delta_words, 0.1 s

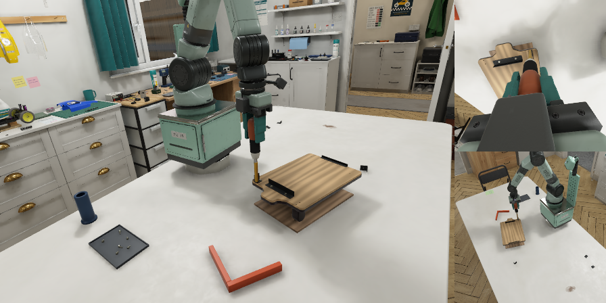R 54 281 717, 0 100 0, -58 0 81, 34. Camera 517, -3 41 91, 100 8 0

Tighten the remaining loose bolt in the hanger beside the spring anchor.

R up 1 tipaway 0 close 34
